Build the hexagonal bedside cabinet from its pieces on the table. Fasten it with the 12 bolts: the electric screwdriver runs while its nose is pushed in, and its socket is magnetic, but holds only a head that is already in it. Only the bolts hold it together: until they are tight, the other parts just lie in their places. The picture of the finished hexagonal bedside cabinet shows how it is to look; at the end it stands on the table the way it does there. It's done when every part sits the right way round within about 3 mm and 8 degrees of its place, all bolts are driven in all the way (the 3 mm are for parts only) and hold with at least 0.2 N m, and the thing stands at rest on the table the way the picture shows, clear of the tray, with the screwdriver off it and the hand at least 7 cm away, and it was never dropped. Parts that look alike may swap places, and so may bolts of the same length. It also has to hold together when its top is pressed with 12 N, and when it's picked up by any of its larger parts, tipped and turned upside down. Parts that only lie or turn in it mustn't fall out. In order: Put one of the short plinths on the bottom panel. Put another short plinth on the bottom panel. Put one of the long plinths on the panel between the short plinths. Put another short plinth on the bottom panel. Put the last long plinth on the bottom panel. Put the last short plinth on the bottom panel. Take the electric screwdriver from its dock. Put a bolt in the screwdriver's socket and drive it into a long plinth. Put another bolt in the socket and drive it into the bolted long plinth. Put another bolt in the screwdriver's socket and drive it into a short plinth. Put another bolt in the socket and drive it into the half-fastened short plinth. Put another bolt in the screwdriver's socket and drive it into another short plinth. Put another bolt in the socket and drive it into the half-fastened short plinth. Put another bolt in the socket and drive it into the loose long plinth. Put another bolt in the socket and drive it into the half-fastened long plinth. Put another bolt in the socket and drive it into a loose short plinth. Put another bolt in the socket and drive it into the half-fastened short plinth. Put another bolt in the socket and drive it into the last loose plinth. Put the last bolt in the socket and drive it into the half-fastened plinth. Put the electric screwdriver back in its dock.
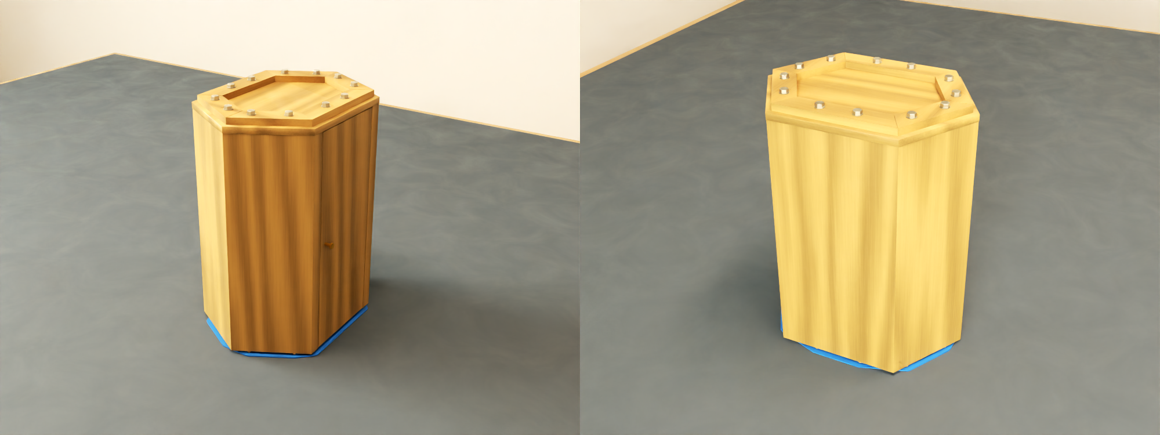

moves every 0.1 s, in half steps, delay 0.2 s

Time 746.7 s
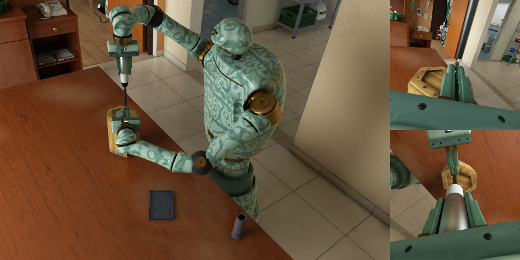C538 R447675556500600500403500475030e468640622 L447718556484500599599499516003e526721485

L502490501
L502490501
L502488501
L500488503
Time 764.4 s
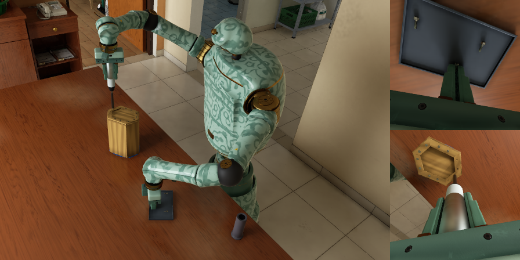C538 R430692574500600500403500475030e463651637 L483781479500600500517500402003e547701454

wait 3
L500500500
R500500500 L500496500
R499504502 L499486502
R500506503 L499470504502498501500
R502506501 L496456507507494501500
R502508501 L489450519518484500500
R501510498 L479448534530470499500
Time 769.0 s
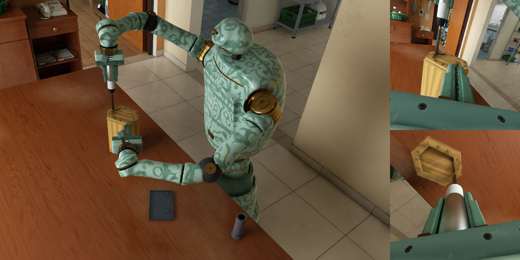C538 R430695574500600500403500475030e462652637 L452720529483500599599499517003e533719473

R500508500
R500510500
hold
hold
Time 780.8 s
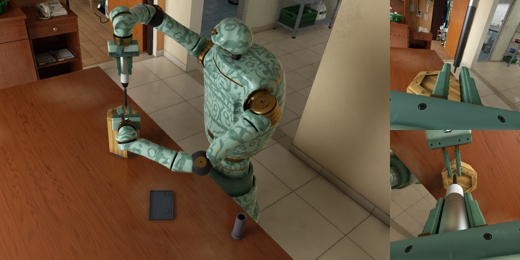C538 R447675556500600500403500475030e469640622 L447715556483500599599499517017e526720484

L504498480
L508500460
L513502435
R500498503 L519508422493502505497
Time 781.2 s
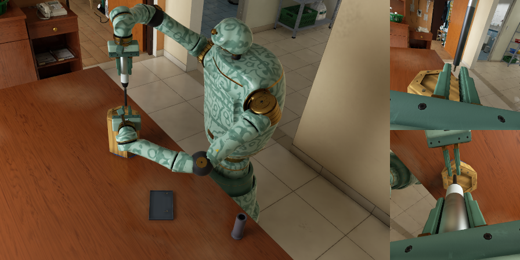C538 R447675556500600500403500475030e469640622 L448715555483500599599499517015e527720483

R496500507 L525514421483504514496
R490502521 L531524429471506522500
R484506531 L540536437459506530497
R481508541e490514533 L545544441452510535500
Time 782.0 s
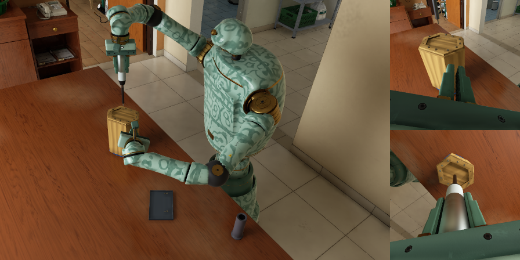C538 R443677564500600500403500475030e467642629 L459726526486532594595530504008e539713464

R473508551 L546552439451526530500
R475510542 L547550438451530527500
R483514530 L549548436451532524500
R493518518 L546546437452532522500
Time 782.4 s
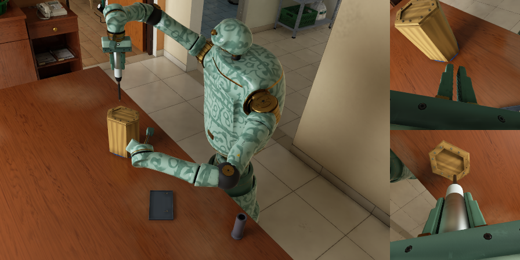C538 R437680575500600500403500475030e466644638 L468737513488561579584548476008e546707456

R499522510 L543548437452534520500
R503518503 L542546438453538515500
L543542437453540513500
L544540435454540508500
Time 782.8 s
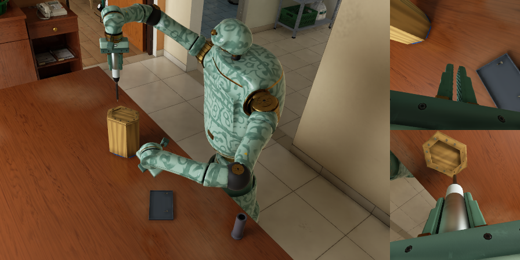C538 R434684579500600500403500475030e465647642 L478747499491583556566547441008e553701450

L543540437455542507500
L540542437456542505500
R502498501 L538540440459540502500
L534540450466532500500
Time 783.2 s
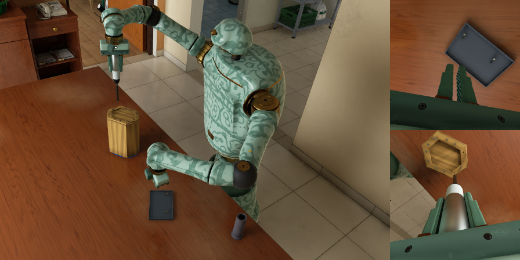C538 R435685579500600500403500475030e465647642 L487756486497596527540526412008e557695448

L527542462474524499500
L516546474486514498500
L508550488493506499500
L503544497
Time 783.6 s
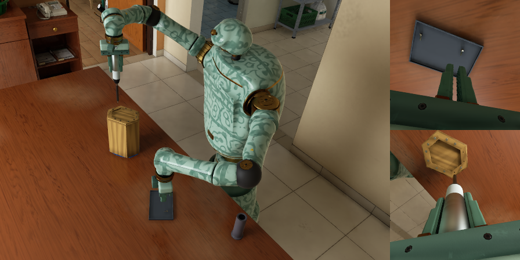C538 R435686579500600500403500475030e465647642 L493765475499600503517503402008e560694447

L502530501
L500516503
hold
hold
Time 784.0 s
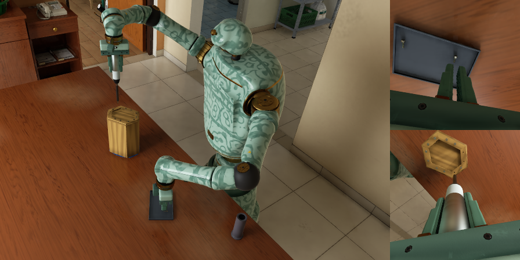C538 R434686579500600500403500475030e465647642 L494774473500600500514500401008e559697447

hold
hold
hold
hold
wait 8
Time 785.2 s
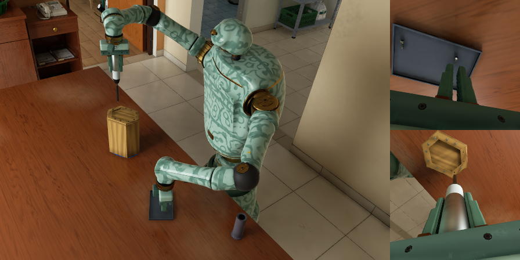C538 R434686579500600500403500475030e465647642 L494775473500600500515500401008e559698448

hold
hold
hold
hold
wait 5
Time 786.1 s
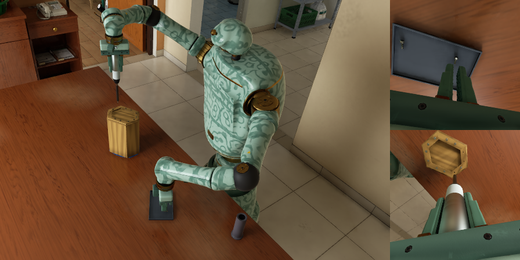C538 R434686579500600500403500475030e465647642 L494775473500600500515500401008e559698448

hold
hold
hold
hold
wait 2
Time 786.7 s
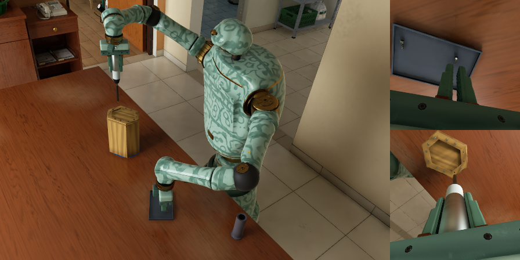C538 R434686579500600500403500475030e465647642 L494775473500600500515500401008e559698448

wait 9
R501502498 L503504500
R503510497 L501512498500502500500
R505516497 L500518500
R504514498 L502516501
R503510500 L503512503
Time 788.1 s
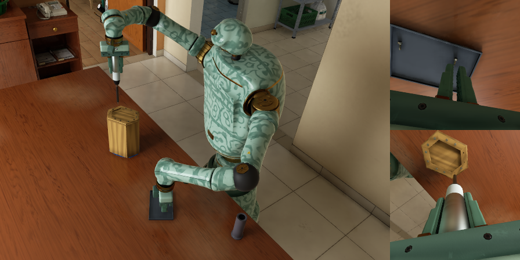C538 R435687579500600500403500475030e465648642 L494777473500600500514500401008e559698448

R502508501 L503510503
R502506501 L502510501
R500506500 L502510501
R501506498 L502506501
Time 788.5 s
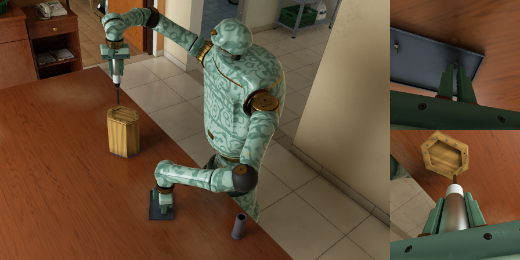C538 R435690578500600500403500475030e464650643 L494780474500600500514500401008e558700448

R503506500 L502504501
hold
R502500501
hold
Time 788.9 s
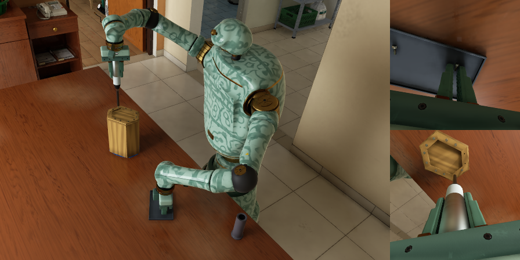C538 R435692578500600500403500475030e463651643 L494781474500600500514500401008e558701448

L500502500500500500497
hold
hold
hold
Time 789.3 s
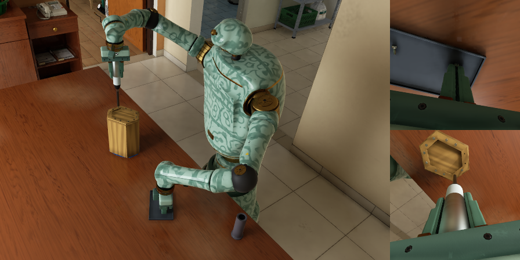C538 R435692578500600500403500475030e463651643 L494781474500600500514500401003e558701448

hold
L502502501500500500496
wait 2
L503502500500500500509
hold
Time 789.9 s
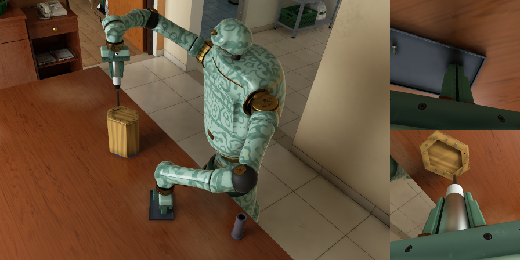C538 R435692578500600500403500475030e463651643 L494781474500600500514500401002e558701449

hold
hold
L502502501
hold
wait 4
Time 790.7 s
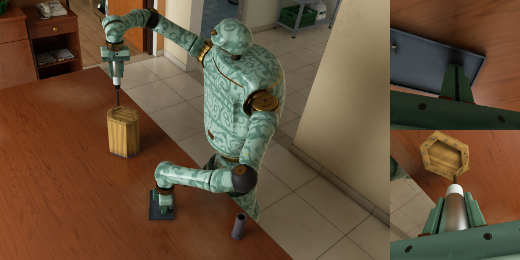C538 R435692578500600500403500475030e463651643 L494781474500600500514500401003e558701449

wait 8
R500498500 L502498501
R502502501 L501494498
R502506501 L500484500
R502506501 L499470502503500500500
R501506498 L492458512508492499500
R501508498 L481454526518480500500
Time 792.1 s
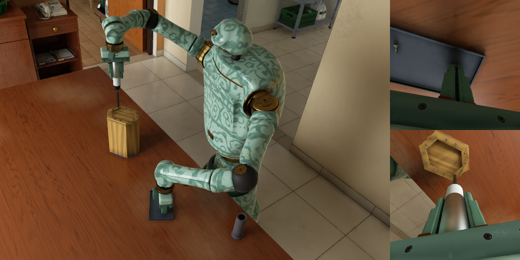C538 R435693578500600500403500475030e463652643 L494779474500600500514500401003e558700448

R500510500 L471452541528470500500
L465448551538464498500
R502506501 L461448556544460498500
L459450557545458496500
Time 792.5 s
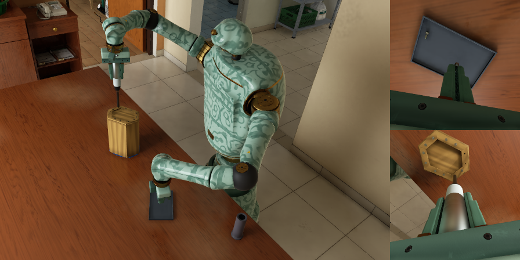C538 R435694578500600500403500475030e463652643 L490769480499599516530515406003e557698448

R500508500 L459454557546458492500
R501508498 L459454557546460489500
L459454557546462486500
L461450556545464483500
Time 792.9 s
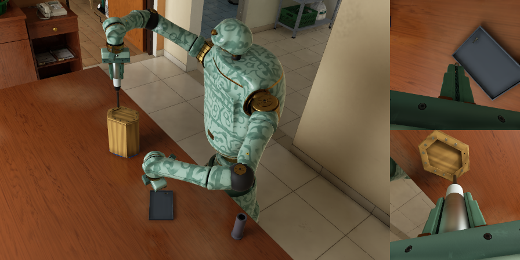C538 R435694578500600500403500475030e463652644 L481759492494589546557540429003e555701450

R500508500 L462448554546466479500
L460448553548468478500
L459446552548470475500
L459446549547474472500
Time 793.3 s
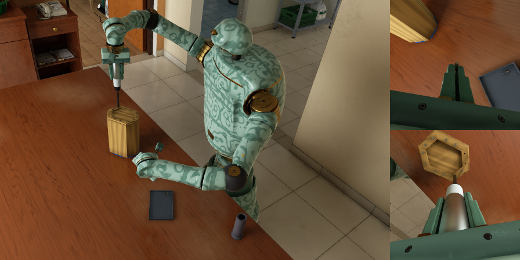C538 R435694578500600500403500475030e463652643 L473749504490570570578549462003e551705453

R497506500 L460444550547476472500
R497508500 L462444551549478470500
R499508502500500500500 L462444549548482468500
L460444547550486466500
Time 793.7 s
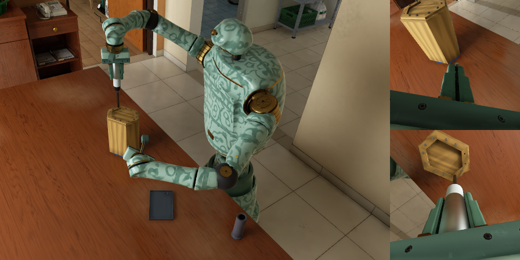C538 R435694578501600500403501475030e463652643 L465737514487545588592539494003e544710458

L460446547548488468500
R500508500 L461450546546490468500
L469458539539494473500
L478470526527496481500
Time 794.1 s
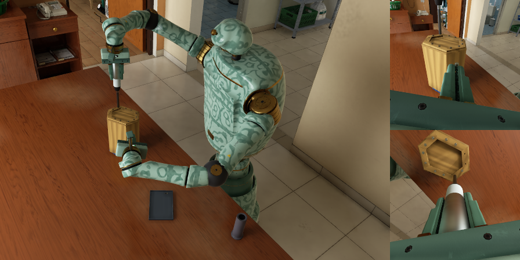C538 R435695578500600500403500475030e463652643 L456725524485515598598514513003e537715466

L487484515513496490500
L495496506505498497500
R500508500
L500500500
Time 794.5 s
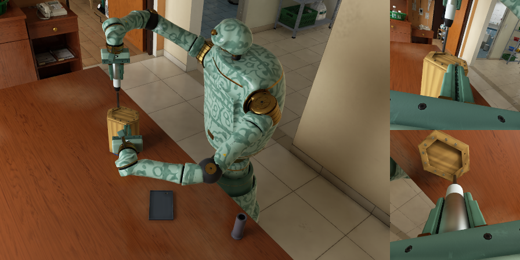C538 R435695578500600500403500475030e463652643 L452720529483500599599499517003e533718472

hold
R502508501
hold
R499508502
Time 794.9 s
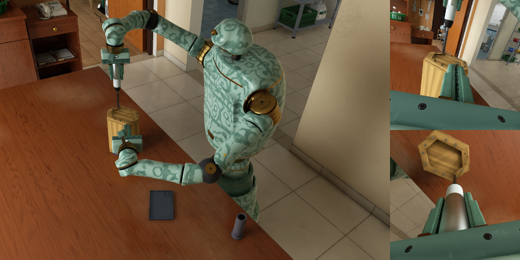C538 R435695578500600500403500475030e463652643 L452720529483500599599499517003e533718472

R499508502
hold
R500508500
hold
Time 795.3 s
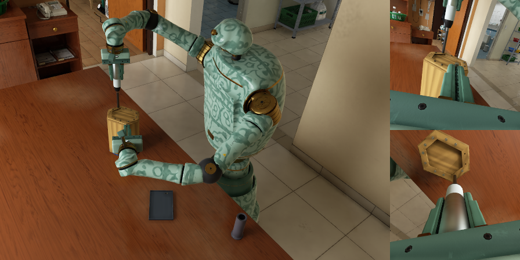C538 R435695578500600500403500475030e463653644 L452720529483500599599499517003e533718472

R502508501
hold
hold
hold
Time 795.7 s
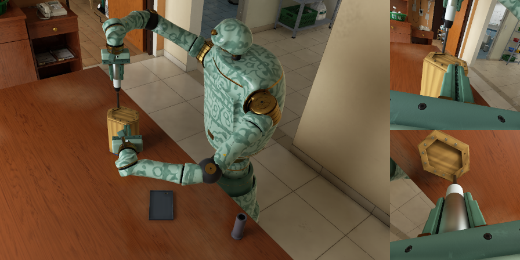C538 R435695578500600500403500475030e463653644 L452720529483500599599499517003e533718472

hold
hold
R502508501
hold
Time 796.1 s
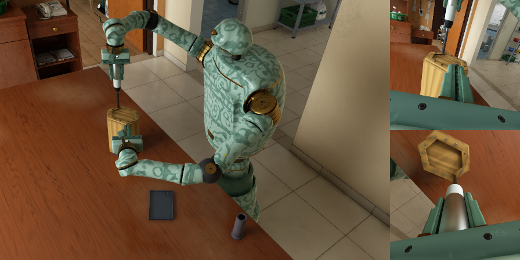C538 R435695578500600500403500475030e463653644 L452720529483500599599499517003e533718472

hold
hold
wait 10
R500502500
R500494500
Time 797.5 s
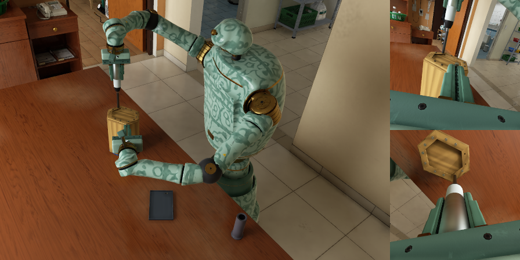C538 R435695578500600500403500475030e463653644 L452720529483500599599499517003e533718472

R500480500
R500464500
R501442498 L502498504
R504430501 L501498511
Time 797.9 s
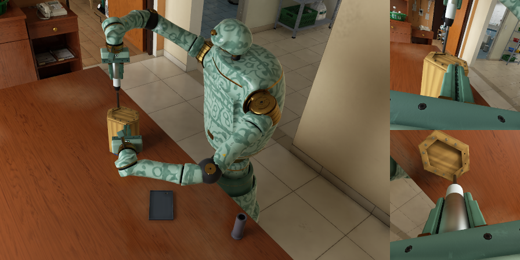C538 R435693578501600500403501475030e463652643 L452720529483500599599499517003e533718472

R507432495 L498500524
R510446485 L495500537
R519464469 L493500546
R527478452 L495500553
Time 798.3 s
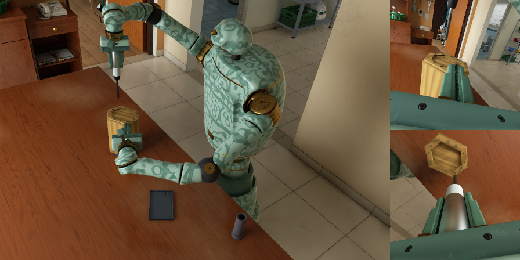C538 R435680577500600500403501475030e466644640 L451720533484500599599499516003e533719473

R533486442 L495500556
R536492442 L495500559
R534494445 L493502557
R532494446 L495502553
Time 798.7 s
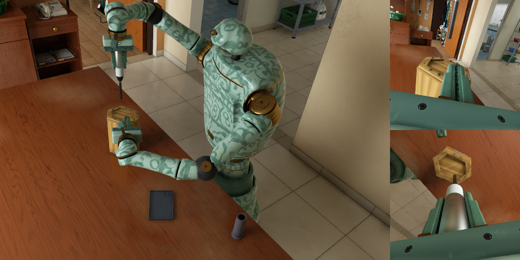C538 R441676567500600501403501475030e468641632 L450720544484500599599499516003e530720477

R526494457 L495502540
R517494470 L497500526
R509496484 L497500516
hold
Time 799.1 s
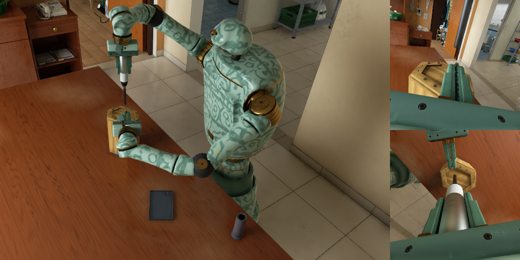C538 R447675557500600501403500475030e469640623 L448721554484500599599499516003e528722482

hold
hold
R503496500
hold
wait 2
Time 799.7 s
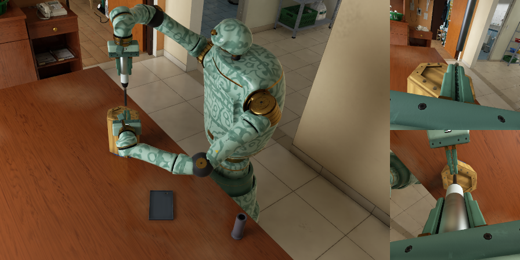C538 R447675555500600500403500475030e469640621 L448721555483500599599499517003e527722483

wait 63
L500492503
L498482506
L499478507
L499482504
L500484500
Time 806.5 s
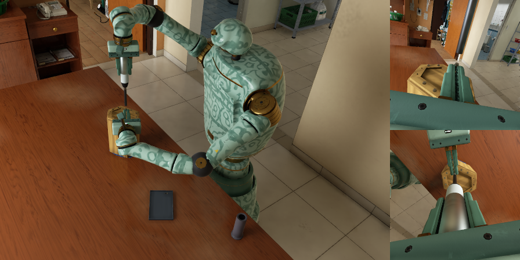C538 R447675555500600500403500475030e469640621 L447719556484500599599499516003e527721483

L500486500
L503488500
L503490500
R502498501 L503488500
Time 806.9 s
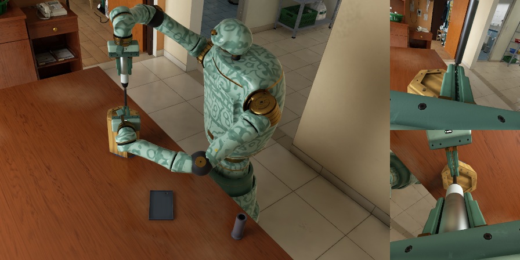C538 R447675555500600500403500475030e469640621 L447716556483500599599499517003e526720483

L502486501
L502486501502500501509
L500486500
L500486500
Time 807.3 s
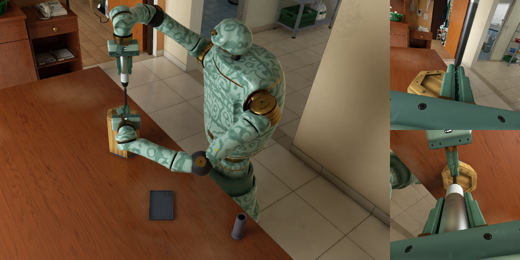C538 R447674555500600500403500475030e469639621 L447715556483501599599499517003e526719483

hold
L502494501
L502498501
L502502501
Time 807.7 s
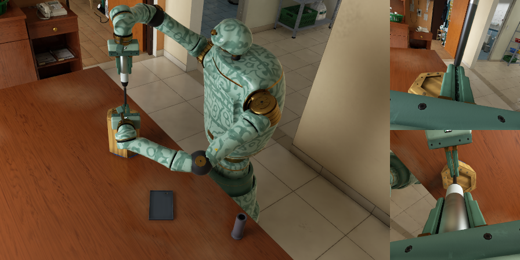C538 R447674555500600501403500475030e469639621 L447714556484501599599499517003e526719482

L502502501
L503502500
hold
hold
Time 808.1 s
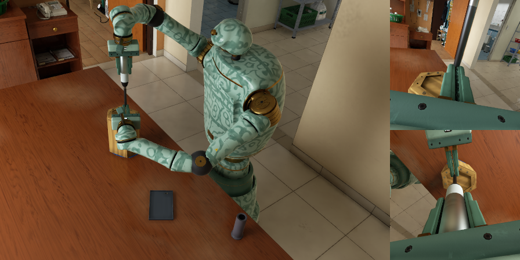C538 R447674555500600501403500475030e469639621 L447714556483500599599499517003e526719483

hold
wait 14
L502496501500500500514
L502498501500500500511
hold
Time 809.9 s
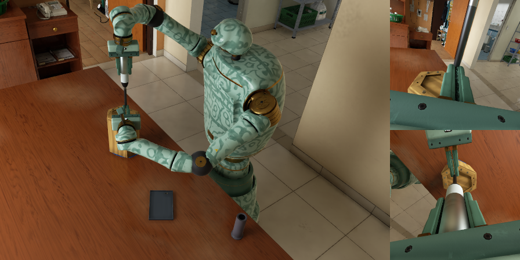C538 R447674555500600500403500475030e469639621 L447715556483500599599499517003e526720483

hold
hold
L504498493
L505498478
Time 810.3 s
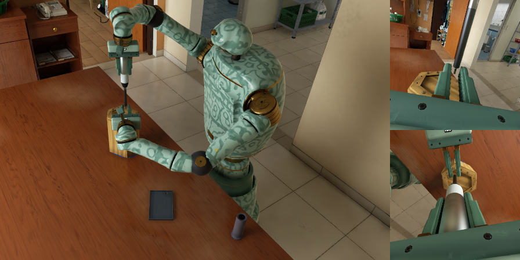C538 R447675555500600500403500475030e469640621 L447714556483500599599499517014e526719483

L507500454
L511502428499500502497
R497498503 L517510420492502506509
R490500505 L525520430481504516497
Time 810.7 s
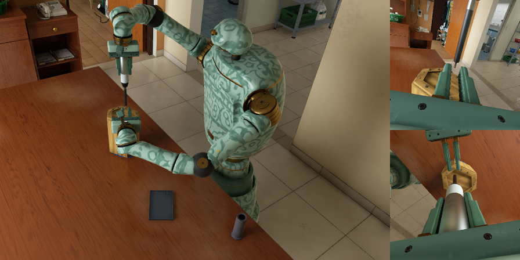C538 R447675555500600500403500475030e469640621 L448715549483500599599499517014e527719480

R478504510 L534532447468506525497
R466508516 L541542461457508532500
R456510521 L544548466452510535500
R451510521 L544548466451514537500
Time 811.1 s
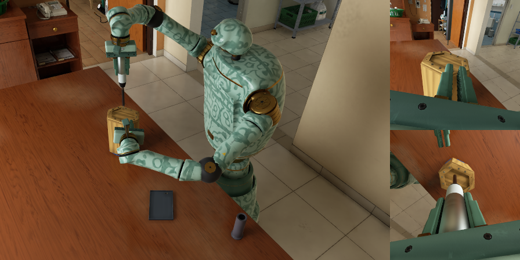C538 R444676557500600500403500475030e469640622 L454720535485515598598515513010e533716471

R449510520 L545546462449518536500
R450512518 L545548459450520534500
R460516516 L544548461452524532500
R471518512 L544548461451528530500
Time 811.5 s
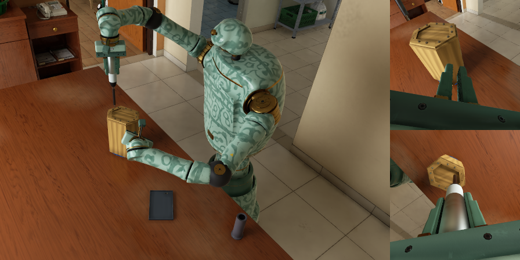C538 R433679561501600500403501475030e467642622 L463731527486545588590542493010e540711462

R484520507 L544548461451530527500
R496524505 L544548461452532525500
R502518501 L542546460452534522500
R504506501 L542546460452536520500
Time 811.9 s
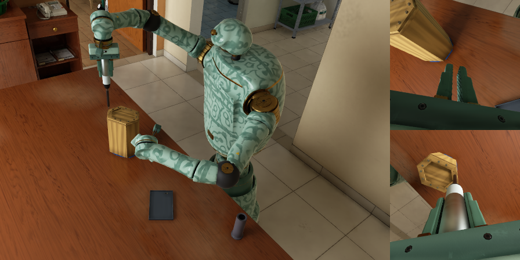C538 R427684563500600500403500475030e466645622 L472741519489570570575552459010e545705456

L544546461455540517500
L544544461454542514500
L544540461454542511500
L542536460454542508500
